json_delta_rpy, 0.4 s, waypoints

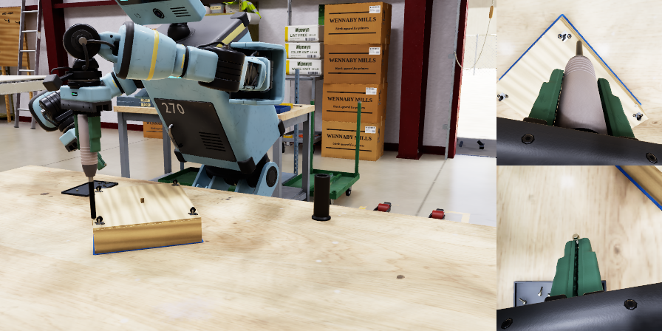R 414 -45 854, -27 52 -81, 91 42 -3, 2. L 652 258 980, 1 0 -100, -1 -100 0, 34. Base. Camera 1254 1145 1168, -77 -60 -22, -61 79 -1

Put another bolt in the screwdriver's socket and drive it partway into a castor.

{"right": {"position": {"x": -5.3, "y": 27.1, "z": 16.0}, "rotation": {"roll": 13.8, "pitch": 5.2, "yaw": 4.5}, "grip": 0.00}, "left": {"position": {"x": -0.1, "y": -0.2, "z": -4.6}, "rotation": {"roll": 0.2, "pitch": -0.1, "yaw": 0.0}, "grip": 0.01}}
